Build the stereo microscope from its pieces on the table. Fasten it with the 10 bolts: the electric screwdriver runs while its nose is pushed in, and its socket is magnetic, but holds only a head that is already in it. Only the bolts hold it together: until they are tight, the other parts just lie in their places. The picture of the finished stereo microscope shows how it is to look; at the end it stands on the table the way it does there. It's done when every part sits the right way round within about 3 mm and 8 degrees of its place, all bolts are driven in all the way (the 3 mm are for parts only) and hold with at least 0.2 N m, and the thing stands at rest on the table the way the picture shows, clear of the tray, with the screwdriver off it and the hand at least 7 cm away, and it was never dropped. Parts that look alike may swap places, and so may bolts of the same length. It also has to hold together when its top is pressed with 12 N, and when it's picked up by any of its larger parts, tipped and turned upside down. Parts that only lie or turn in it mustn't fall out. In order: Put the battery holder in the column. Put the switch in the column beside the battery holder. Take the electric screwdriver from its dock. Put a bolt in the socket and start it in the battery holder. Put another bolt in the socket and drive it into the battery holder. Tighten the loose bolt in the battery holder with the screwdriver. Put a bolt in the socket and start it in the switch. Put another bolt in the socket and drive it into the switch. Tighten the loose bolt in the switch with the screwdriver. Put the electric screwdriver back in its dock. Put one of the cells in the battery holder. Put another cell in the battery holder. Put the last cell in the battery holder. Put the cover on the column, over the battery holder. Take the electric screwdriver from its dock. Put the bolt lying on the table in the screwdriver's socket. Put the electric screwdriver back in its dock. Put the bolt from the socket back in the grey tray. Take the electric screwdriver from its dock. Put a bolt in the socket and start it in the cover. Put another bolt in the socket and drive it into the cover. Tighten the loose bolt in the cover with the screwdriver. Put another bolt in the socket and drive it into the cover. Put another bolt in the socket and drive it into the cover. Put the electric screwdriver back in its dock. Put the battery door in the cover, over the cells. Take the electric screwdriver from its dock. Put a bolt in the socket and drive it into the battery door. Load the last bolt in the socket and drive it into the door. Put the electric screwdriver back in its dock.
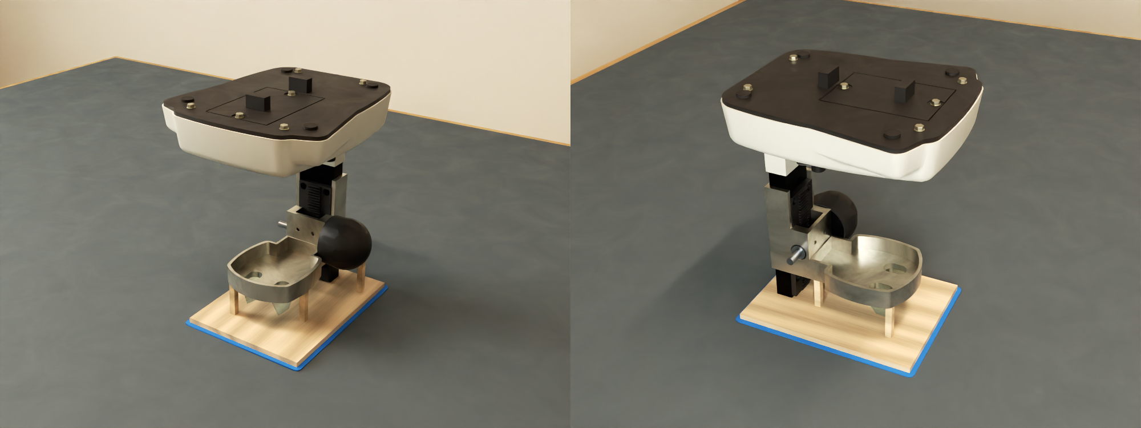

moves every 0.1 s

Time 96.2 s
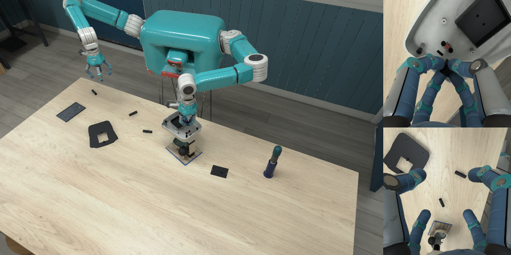C547 R380693526500600500595499531071t500458623i542500623m500542623r457500623e349625589 L492707452500600500431500573007t500510623i513500622m500490623r487500622e563648470

Li495499498r505498498
Li495499498r505498498
Li495499498r505498498
Li495499498r505498498
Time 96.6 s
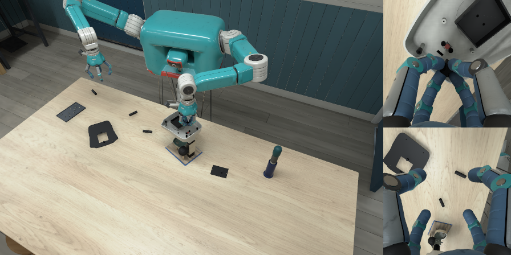C547 R380693526500600500595499531071t500458623i542500623m500542623r457500623e349625589 L492707452500600500431500573007t500510623i513500622m500490623r487500622e563648470

Li495499498r505498498
Li495499498r505498498
Li495499498r505498498
Li495499498r505498498
Li495499498r505498498
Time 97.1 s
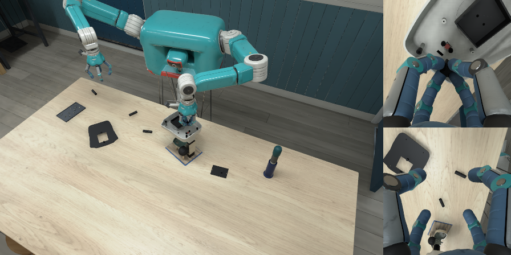C547 R380693526500600500595499531071t500458623i542500623m500542623r457500623e349625589 L492707452500600500431500573007t500510623i513500622m500490623r487500622e563648470

Li495499498r505498498
Li495499498r505498498
Li495499498r505498498
Li495499498r505498498
Li495499498r505498498
Li495499498r505498498
Li495499498r505498498
Li495499498r505498498
